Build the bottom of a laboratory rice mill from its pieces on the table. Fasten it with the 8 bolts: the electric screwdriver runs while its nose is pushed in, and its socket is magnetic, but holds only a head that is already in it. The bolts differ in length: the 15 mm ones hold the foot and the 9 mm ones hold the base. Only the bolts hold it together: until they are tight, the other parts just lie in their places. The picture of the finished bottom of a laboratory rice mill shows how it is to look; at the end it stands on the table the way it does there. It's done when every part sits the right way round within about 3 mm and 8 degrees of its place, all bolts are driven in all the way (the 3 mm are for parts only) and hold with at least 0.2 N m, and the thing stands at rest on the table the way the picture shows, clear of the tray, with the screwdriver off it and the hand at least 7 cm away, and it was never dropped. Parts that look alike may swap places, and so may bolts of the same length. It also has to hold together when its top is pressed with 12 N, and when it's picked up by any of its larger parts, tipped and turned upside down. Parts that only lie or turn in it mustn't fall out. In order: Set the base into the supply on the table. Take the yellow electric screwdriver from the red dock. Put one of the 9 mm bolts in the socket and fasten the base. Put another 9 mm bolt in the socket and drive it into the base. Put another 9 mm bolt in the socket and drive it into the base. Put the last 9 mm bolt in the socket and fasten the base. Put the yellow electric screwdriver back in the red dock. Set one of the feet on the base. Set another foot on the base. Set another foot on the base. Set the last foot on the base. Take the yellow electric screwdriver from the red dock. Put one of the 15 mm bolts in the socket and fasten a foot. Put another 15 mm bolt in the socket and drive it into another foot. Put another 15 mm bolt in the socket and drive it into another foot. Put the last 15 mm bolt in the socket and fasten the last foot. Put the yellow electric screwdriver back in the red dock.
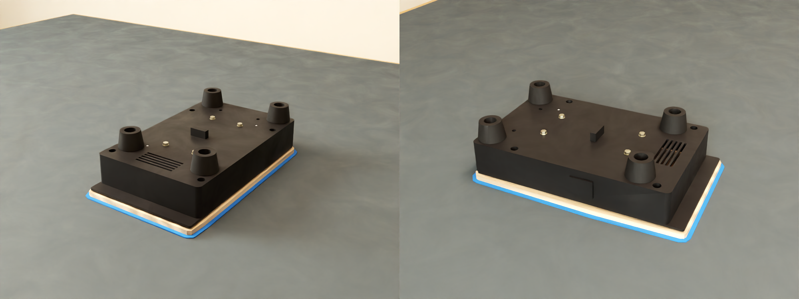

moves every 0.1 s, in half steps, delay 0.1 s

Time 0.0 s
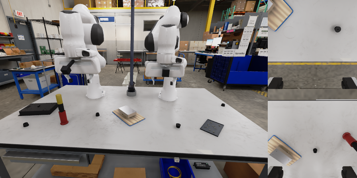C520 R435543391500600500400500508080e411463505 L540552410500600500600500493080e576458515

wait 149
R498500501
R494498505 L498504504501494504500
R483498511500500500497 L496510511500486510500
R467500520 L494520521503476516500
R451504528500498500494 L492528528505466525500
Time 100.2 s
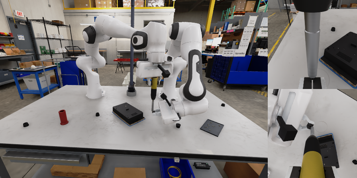C520 R526550403500600500411500455030e439483485 L526593403403522508508500600002e584480463

R501498502502402499500
R499500498502402499500
R499500498500402500500
R499500498500422500500
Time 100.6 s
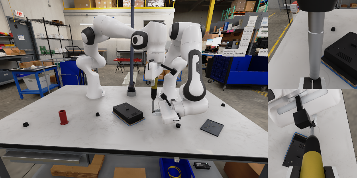C520 R527550404500600500463500407030e437484483 L526593403403522508508500600002e584480463

R500500500500460500500
R500500500500508500500
R500500500500556500500
R500500500500588500500
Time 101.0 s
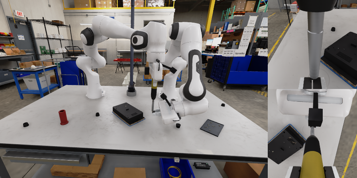C520 R527550403500600500494500400030e436484482 L526593403403522508508500600002e584480463

R500500500500598500500
R500500500500598500500
R500500500500598500500
R500500500500598500500
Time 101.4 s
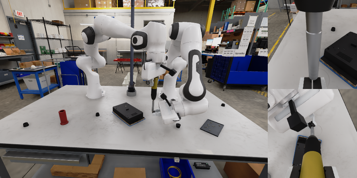C520 R526550403501600500432501427030e438483484 L526593403403522508508500600002e584480463

R500500500500596500500
R500500500501578502500 L500498500
R500502500501542502500
hold
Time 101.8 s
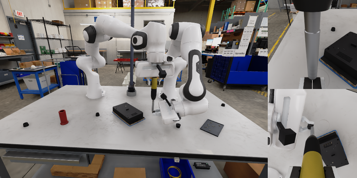C520 R526550403501600500401501486030e440483486 L526593403403522508508500600001e584480463

hold
hold
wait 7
R500498500
R500494500
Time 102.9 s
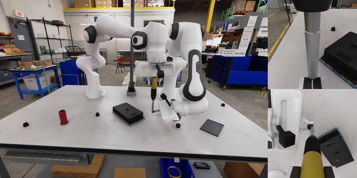C520 R526550403500600500400500491030e440483486 L526593403403523508508500600002e584480463

R500488500
R499482498
R499476498
R497478500
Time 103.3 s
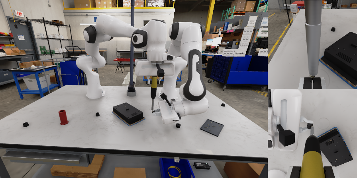C520 R526548403500600500400500491030e440483486 L526593403403522508508500600002e584480464

R500484500
R500492500500498500500
R500496500
hold
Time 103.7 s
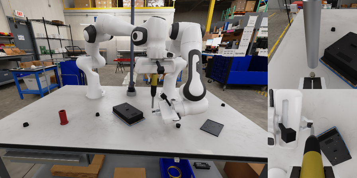C520 R526546403500600500400500490030e440482486 L526593403403522508508500600002e584480463

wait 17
R502502499
R502506499
R502512499
R502514499
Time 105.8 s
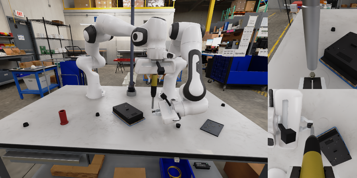C520 R526547403500600500400500490030e440483486 L526593403403522508508500600002e584480463

R500512500
R500508500
R500504500
R500504500
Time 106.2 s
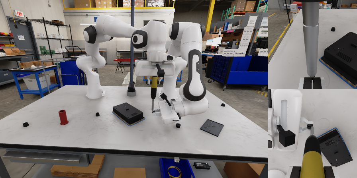C520 R526549403500600500400500490030e440483486 L526593403403522508508500600002e584480463

R500504500
R498504501
R498502501500472500500
R500500500498432501500
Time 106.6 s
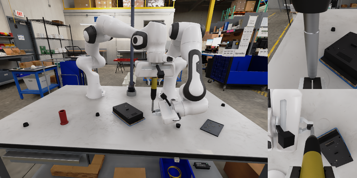C520 R526550403500600500401500488030e440483486 L526593403403522508508500600002e584480463

R500500500498406501500
R501500502500402500500
R501498502499404498500
R501498502500404500500
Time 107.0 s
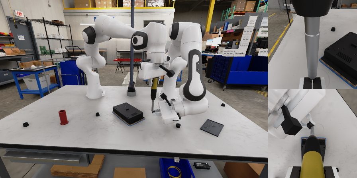C520 R526551403500600500430500429030e439484484 L526593403403522508508500600001e584480464

R501496502502404499500
R500496503502406499500
R500498503502432499500
R503498503
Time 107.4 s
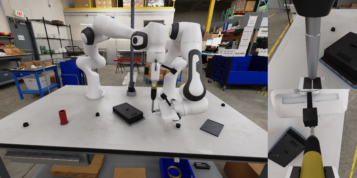C520 R526550404500600499492499400030e437484483 L526593403403522508508500600001e584480464

R503500500503524497500
R503498500502568499500
R503498500502594499500
R501498502502600499500
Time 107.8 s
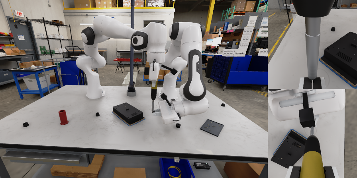C520 R527551403499600499466499406030e437484483 L526593403403522508508500600002e584480463

R498498501500598497500
R500498500502598499500
R499498498502598499500
R499500498502596499500
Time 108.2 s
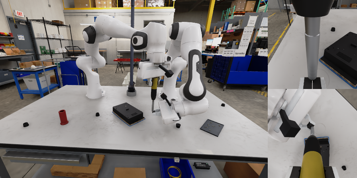C520 R526551403500600500411500454030e439483485 L526593403403522508508500600001e584480463

R499500498500568500500
hold
R500500500
hold
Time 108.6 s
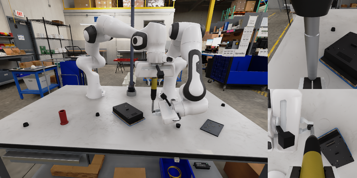C520 R526551403501600500400501491030e440483486 L526593403403522508508500600002e584480463

hold
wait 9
L500500500500500500514
L500500500500500500507
hold
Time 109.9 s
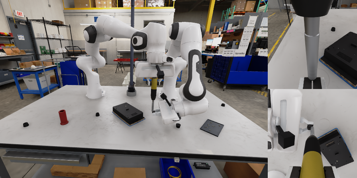C520 R526551403501600500400500490030e440483486 L526593403403522508508500600006e584480463

hold
hold
hold
R502494499
R502492499
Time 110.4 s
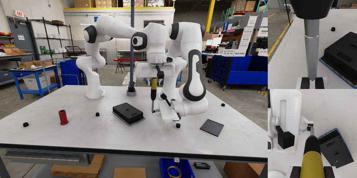C520 R526551403500600500400500490030e440483486 L526593403403522508508500600007e584480463

R497488500
R493484504
R482478510
R468478521
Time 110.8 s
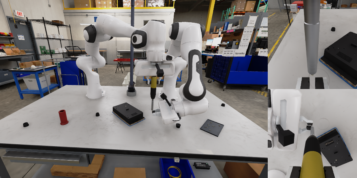C520 R525548404500600500400500490030e440482487 L526593403403522508508500600007e584480463

R453480534 L503500500
R438486551 L506498501
R432496565 L513496500
R426506567 L519492497
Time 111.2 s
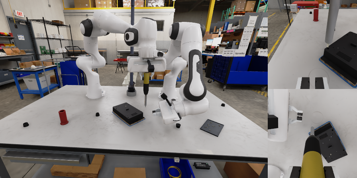C520 R515545412501600499400501490030e433473495 L527593403403522508508500600007e584480463

R430518566 L527490498
R433530563 L534486498
R442544561 L536486496
R450554552 L529488497
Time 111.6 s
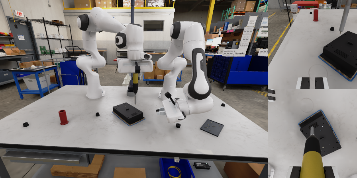C520 R500551426501600499400501490030e424463509 L533590403403523507508500600007e586479465

R459562542 L520492499
R469562528 L514496498
R478552518 L510498500
R488536510
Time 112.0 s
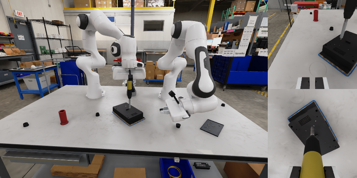C520 R492564434501600500400501491030e421461515 L537589402403522508508500600007e588478466

R495520507
hold
R498500501
hold
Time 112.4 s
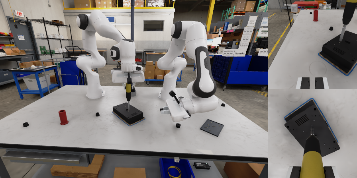C520 R491567435500600500400500490030e421461514 L537589403403522508508500600007e588478466

hold
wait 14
R502500499
R502506499
R503510497
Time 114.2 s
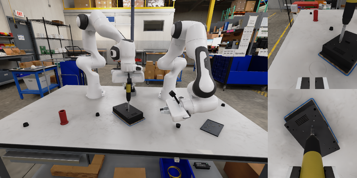C520 R491568435500600500400500490030e421461514 L537589403403522508508500600007e588478466

R502512499
R502512499
R500512500
R500516500
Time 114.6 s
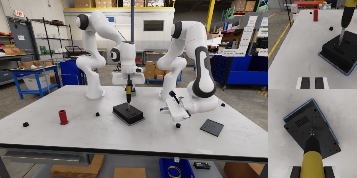C520 R492571435500600500400500490030e422462512 L537589403403522508508500600007e588478466

R500516500
R500516500
hold
R498508501
